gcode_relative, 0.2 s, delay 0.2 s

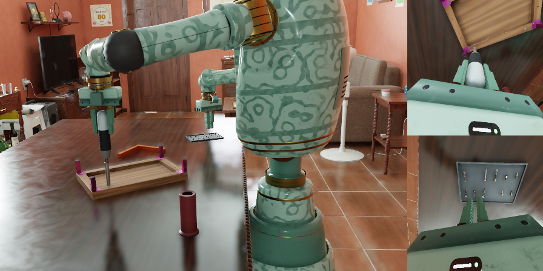R 426 -447 46, -1 1 -100, 59 81 0, 9. L 472 278 202, 1 -1 -100, -95 -30 0, 32. Base. Camera -226 1250 483, 36 -90 -26, -93 -37 -3

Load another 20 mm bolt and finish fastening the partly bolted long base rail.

T1 G91 G1 X0.0 Y0.0 Z0.0 A0.0 B0.0 C0.0 S9.5
T2 G91 G1 X0.6 Y0.1 Z-1.0 A0.0 B0.0 C0.0 S22.0
